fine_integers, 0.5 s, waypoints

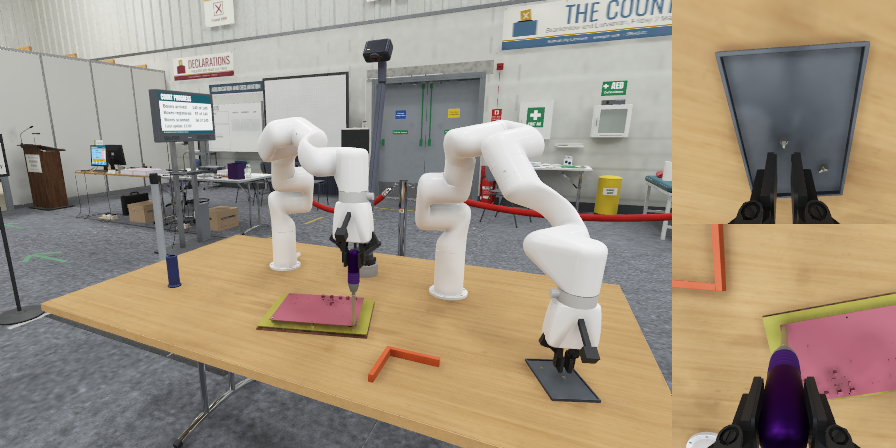R 446 153 218, 2 1 -100, 10 -99 -1, 31. L 431 657 43, -10 -4 -99, 31 -95 0, 11. Camera 1371 569 547, -87 -44 -23, -45 89 -1
44647,15265,21804,-31309,-1590,-299,3144,43140,65700,4339,30783,4962,-1578,1100

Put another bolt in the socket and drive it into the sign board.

44597,15247,21272,-31287,-1579,-291,15,43143,65701,4336,30766,4925,-1575,1100
